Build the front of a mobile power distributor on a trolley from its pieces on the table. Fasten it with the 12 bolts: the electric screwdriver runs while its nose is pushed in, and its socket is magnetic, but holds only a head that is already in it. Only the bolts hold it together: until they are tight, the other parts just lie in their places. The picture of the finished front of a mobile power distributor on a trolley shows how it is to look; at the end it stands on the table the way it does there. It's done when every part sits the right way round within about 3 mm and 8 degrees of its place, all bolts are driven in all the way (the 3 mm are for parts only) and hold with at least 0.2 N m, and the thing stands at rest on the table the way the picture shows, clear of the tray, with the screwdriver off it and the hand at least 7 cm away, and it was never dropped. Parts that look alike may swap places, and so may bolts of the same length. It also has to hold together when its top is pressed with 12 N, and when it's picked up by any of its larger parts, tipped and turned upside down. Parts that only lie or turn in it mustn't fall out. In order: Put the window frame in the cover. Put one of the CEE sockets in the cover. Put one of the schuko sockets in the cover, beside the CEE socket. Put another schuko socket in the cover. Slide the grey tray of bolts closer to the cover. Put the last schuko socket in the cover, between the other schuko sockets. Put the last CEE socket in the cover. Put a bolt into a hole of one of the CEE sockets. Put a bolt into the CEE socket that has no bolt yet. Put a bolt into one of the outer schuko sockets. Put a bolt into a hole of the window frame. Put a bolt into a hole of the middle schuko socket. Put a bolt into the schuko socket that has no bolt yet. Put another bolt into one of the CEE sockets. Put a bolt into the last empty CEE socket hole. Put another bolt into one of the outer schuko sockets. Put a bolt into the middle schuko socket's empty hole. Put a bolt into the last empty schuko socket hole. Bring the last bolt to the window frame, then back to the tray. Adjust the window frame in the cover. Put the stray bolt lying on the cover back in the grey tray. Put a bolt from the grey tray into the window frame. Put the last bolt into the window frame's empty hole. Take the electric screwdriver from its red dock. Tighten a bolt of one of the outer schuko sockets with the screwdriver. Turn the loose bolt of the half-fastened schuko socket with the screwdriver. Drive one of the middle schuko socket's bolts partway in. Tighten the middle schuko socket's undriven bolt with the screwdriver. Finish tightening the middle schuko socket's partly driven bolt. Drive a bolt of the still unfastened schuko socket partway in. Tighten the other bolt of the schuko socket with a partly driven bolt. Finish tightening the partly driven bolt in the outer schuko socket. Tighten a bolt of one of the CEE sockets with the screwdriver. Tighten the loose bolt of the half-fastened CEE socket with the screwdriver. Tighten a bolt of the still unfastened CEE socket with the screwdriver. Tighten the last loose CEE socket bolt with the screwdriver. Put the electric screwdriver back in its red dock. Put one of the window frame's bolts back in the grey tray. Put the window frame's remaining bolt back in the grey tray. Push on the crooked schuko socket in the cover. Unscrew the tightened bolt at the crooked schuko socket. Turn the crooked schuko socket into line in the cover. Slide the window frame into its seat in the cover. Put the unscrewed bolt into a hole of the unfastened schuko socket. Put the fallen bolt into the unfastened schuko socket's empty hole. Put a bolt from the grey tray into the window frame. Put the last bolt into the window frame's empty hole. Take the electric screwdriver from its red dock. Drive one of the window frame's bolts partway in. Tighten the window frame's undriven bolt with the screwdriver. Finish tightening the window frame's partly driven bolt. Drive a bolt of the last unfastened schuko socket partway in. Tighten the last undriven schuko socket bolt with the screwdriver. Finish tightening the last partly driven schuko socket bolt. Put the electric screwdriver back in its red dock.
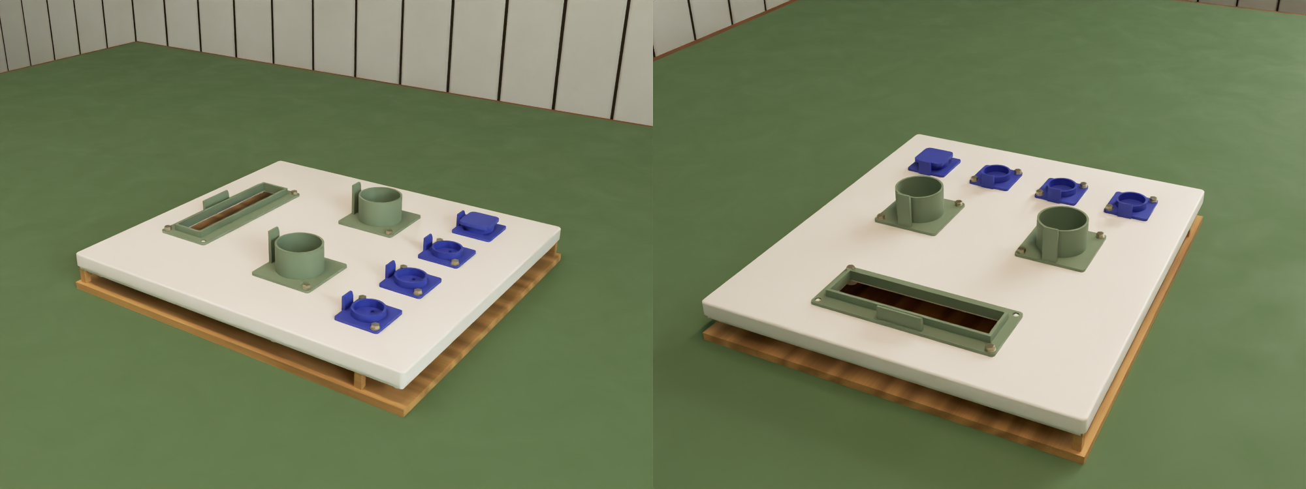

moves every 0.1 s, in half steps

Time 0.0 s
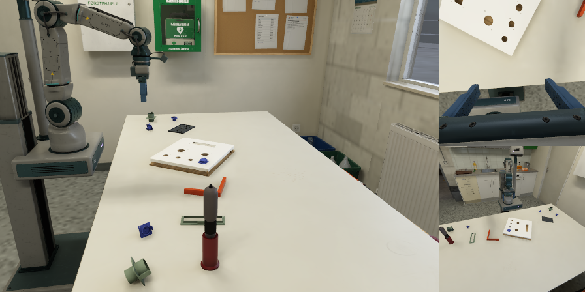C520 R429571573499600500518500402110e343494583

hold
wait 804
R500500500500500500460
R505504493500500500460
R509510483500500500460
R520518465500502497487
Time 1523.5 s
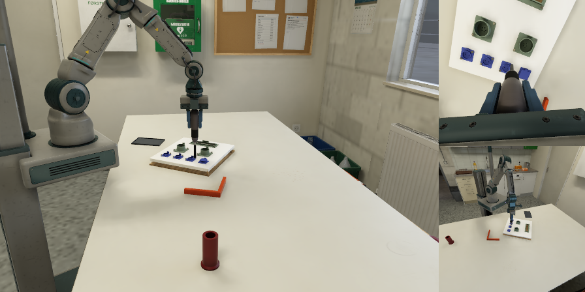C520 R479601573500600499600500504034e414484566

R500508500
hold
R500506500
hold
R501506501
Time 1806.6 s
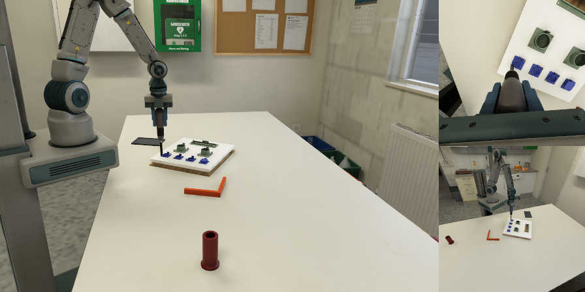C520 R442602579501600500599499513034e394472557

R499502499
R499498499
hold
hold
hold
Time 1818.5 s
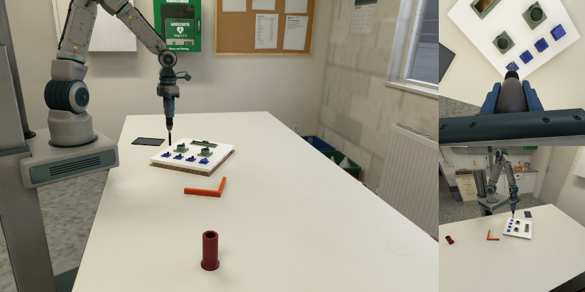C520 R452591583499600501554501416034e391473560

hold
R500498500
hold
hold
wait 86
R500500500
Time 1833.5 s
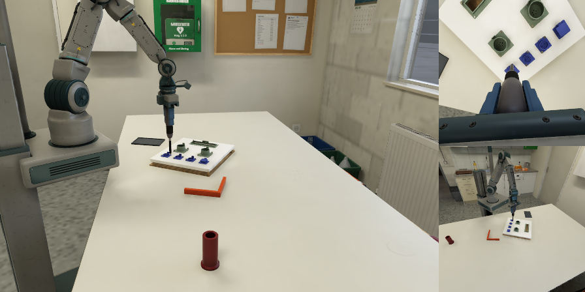C520 R451600583500600500553500415034e394476566

R500502500499466499500
R500500500499450501500e506500495
R501500499499442501500
R501500499499442499500
R500500497499442499500
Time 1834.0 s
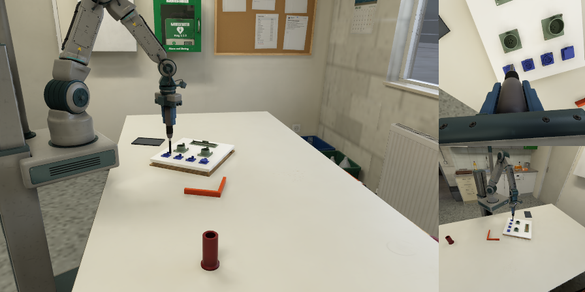C520 R451600583500600500586500448034e396476564

R501500499500442500500
R500500500500442500500
R500500500499442499500
R500500500499442499500
R500500500500442500500
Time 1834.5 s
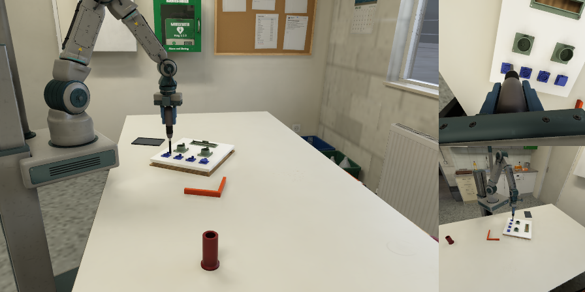C520 R451601584500600500600500493034e399475560

R501500499500444500500
R501498499499456499500
R501498499500478500500
R501498499500494500500
hold
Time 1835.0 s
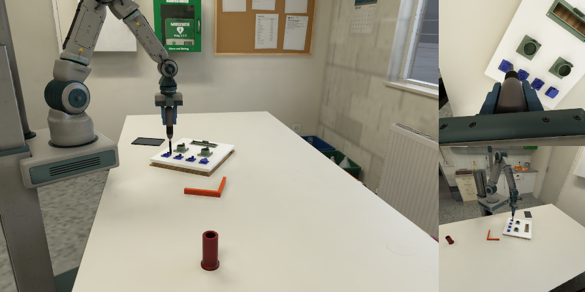C520 R451601583500600500597500524034e401475558

R501498499
hold
hold
R500500500
hold
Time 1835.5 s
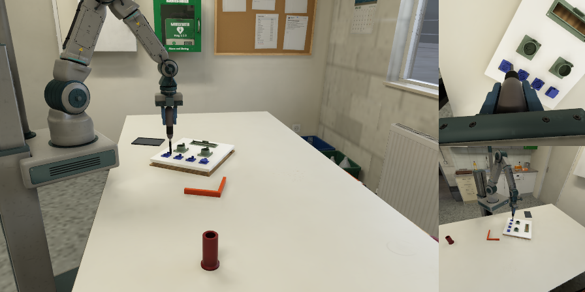C520 R451601583500600500597500524034e401475558

hold
hold
hold
hold
hold
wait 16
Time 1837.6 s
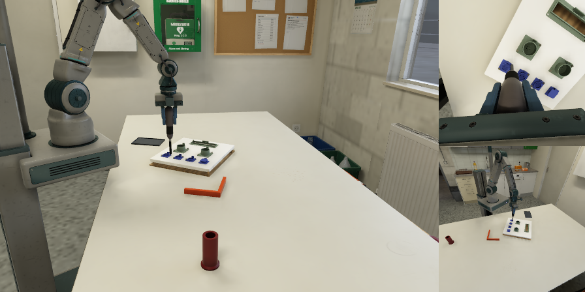C520 R451601583500600500597500524034e401475558

hold
hold
hold
hold
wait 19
R500504500
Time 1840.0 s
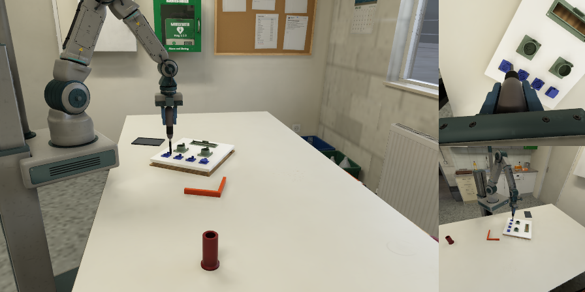C520 R451601583500600500597500524034e401475558

R500508500
hold
R500506500
hold
hold
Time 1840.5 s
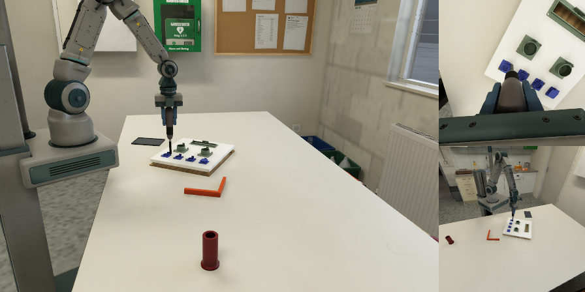C520 R451602583500600499597500524034e401475559

R501506499
hold
R499506499
R499506499
R500506500
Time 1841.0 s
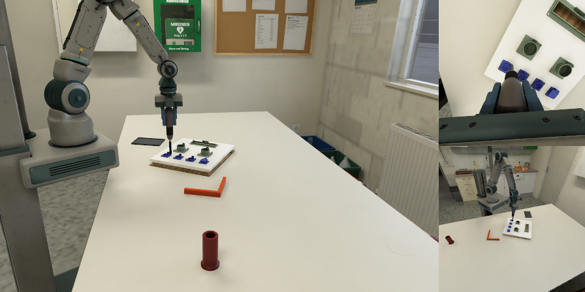C520 R451602583501600500597499524034e401475558

R500508500
hold
hold
R500506497
hold
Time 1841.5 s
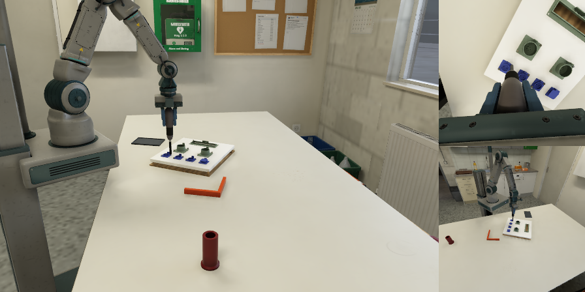C520 R451602583501600500597500524034e401475559

hold
R500508500
hold
hold
hold
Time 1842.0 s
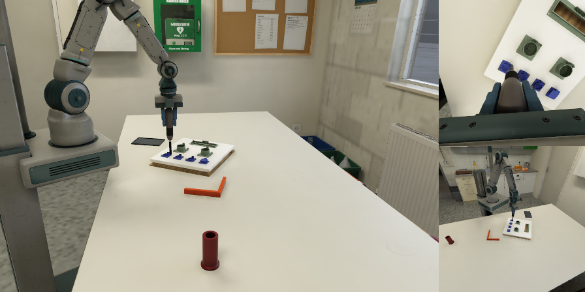C520 R451603583500600500597500524034e401475559

hold
hold
hold
hold
hold
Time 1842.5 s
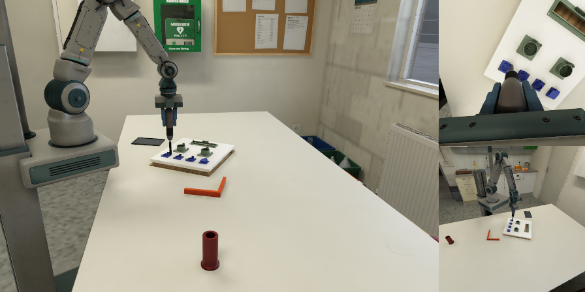C520 R451603583500600500597500524034e401475559

hold
hold
hold
hold
hold
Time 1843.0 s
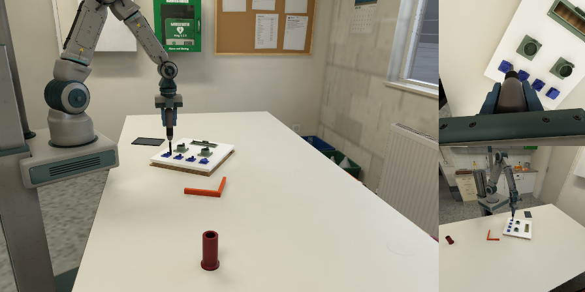C520 R451603583500600500597500524034e402475559

hold
hold
hold
hold
hold
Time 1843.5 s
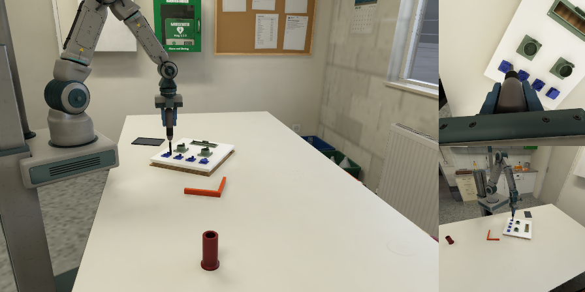C520 R451603583500600500597500524034e402475559

hold
hold
hold
hold
hold
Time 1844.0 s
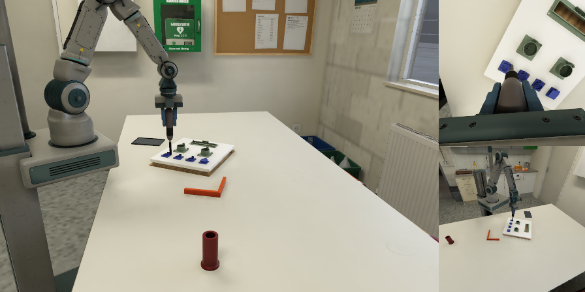C520 R451603583500600500597500524034e401475559

hold
hold
hold
R501500499
R506496500499500501500
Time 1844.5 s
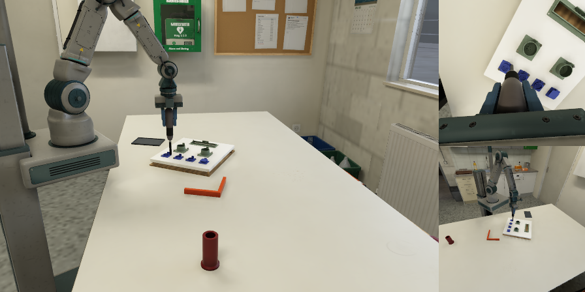C520 R451602583500600500597500524034e401475559

R514496501497500508500e512510513
R521500502497500514500
R525502504495500518500
R527502505494500520500
R530504505494500520500
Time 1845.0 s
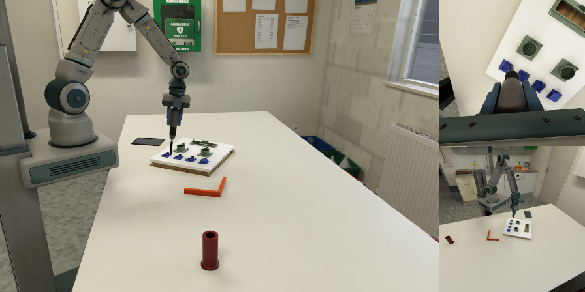C520 R455602584488599497596513524034e409480563

R528504507494500520500
R528506507494500520500
R528508507494500520500
R525510507495500518500
R521508505497500514500
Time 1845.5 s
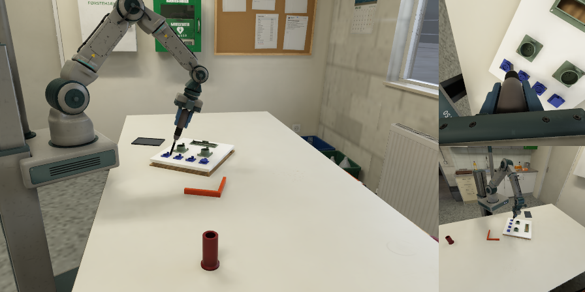C520 R463604586465593491591536522034e422490569

R514506503497500508500
R510502505497500506500
R506496503
R501488499500500500500
hold
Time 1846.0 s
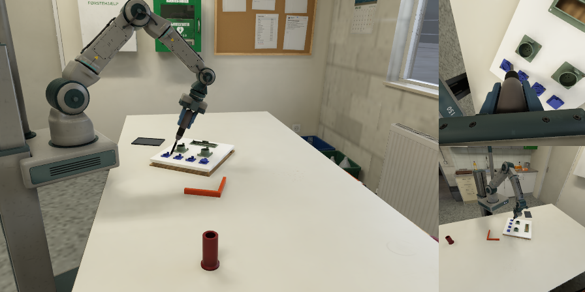C520 R465604587460591489589541521034e425493570

R499492499
hold
hold
R500498500501500501500
hold
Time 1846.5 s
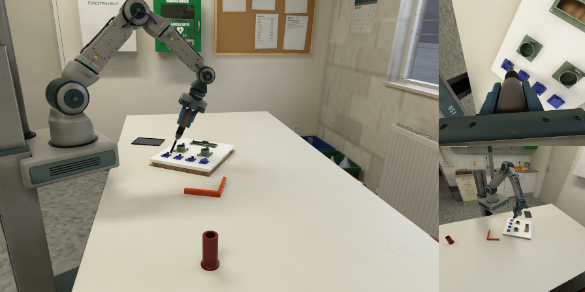C520 R465603587460591490588542521034e425493570

hold
hold
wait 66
R500492500
R499484499500502500500
R493476498500510497500
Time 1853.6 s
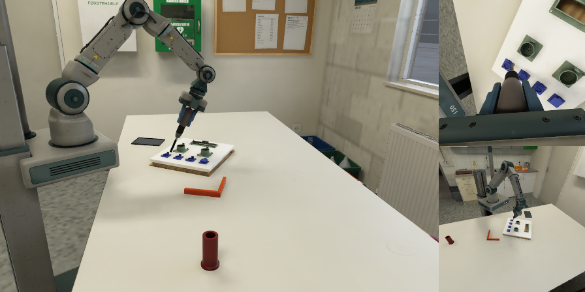C520 R465601587460591490589541520034e425492569

R485474495500520494500
R475474493500534489500
R468476492501548483500e443452477
R464480490498558480500
R461484490497562479500
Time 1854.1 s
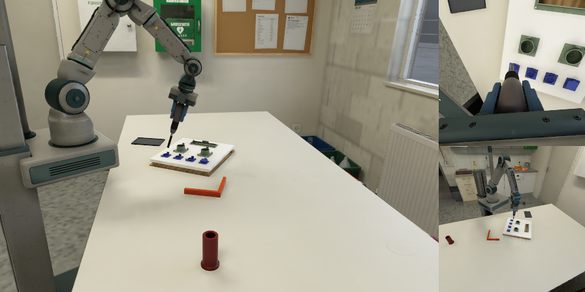C520 R458596585472596503594529484034e413482564

R459486488494564479500
R457484486491564478500
R457484486489564480500
R458484484488564481500
R464486484486558485500
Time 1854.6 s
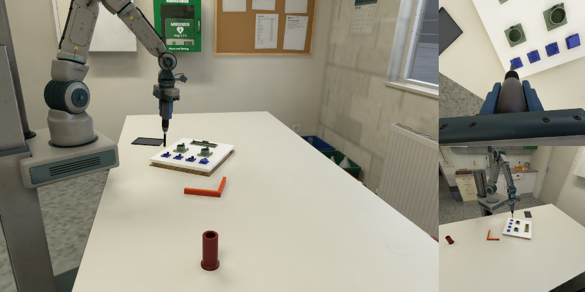C520 R447592581494600505573508432034e395472555

R468488486488550490500
R478492491490538493500
R486494494495526494500
R492496497497512497500
hold
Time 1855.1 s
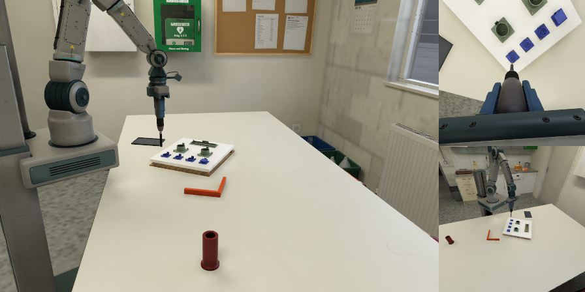C520 R443591579500600500554500416034e387469551

hold
R500498500500500500500
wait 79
R501504499
R501516499
R500528497
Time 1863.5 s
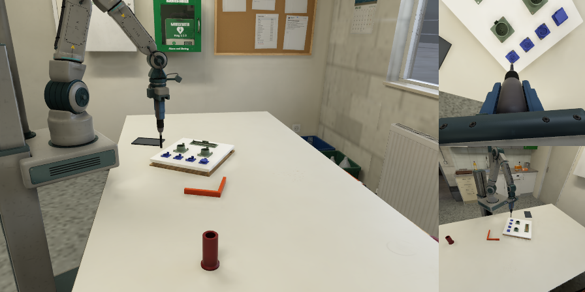C520 R443594579500600500554500416034e388470552

R500536497
R499532499
R499520499
R500508500
hold
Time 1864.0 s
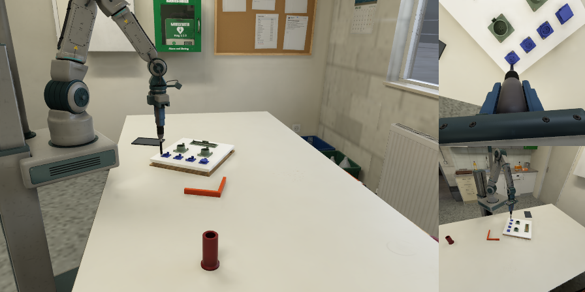C520 R443600579500600500554500416034e391472557

hold
hold
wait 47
R500502500
R500504500
R500504500
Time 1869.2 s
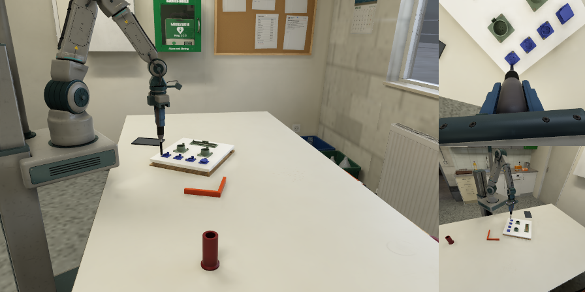C520 R443600579500600500554500416034e392472558

R500502500
R499502499
R499502499
R500504500
R500506500
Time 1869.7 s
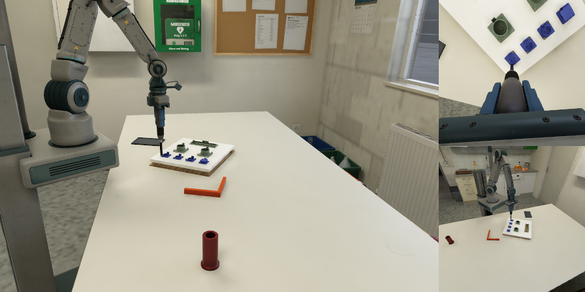C520 R442601579500600500554500416034e392472558

hold
hold
hold
hold
hold
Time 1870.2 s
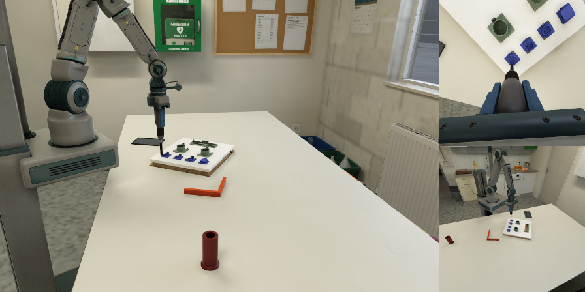C520 R443601579500600500554500416034e392472558

hold
hold
hold
hold
hold
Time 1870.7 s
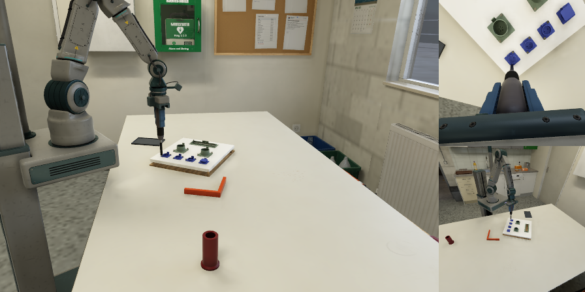C520 R443601579500600500554500416034e392472558

hold
hold
hold
hold
hold
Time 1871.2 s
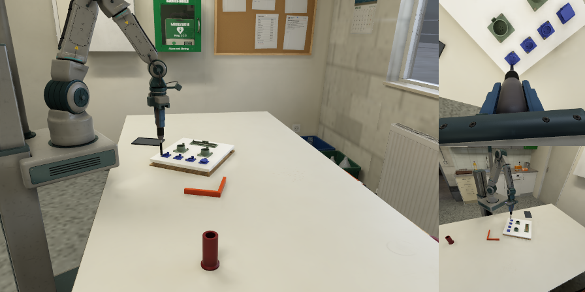C520 R443601579500600500554500416034e392472558

hold
hold
hold
hold
hold
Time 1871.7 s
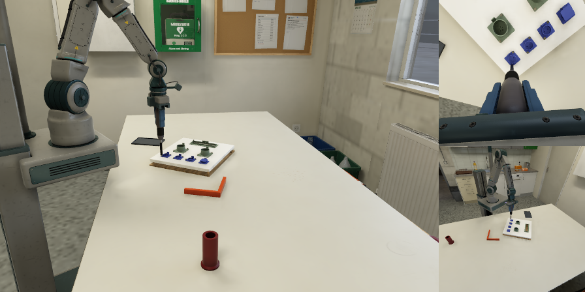C520 R443601579500600500554500416034e392472558

hold
hold
hold
hold
hold
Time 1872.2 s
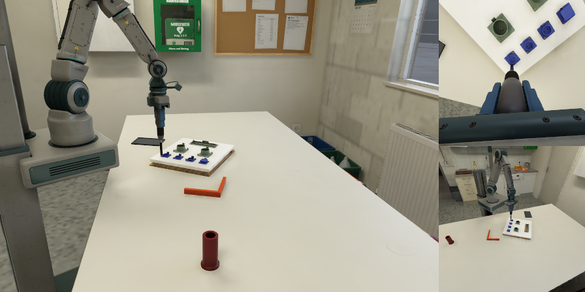C520 R443601579500600500554500416034e392472558

hold
hold
hold
hold
hold
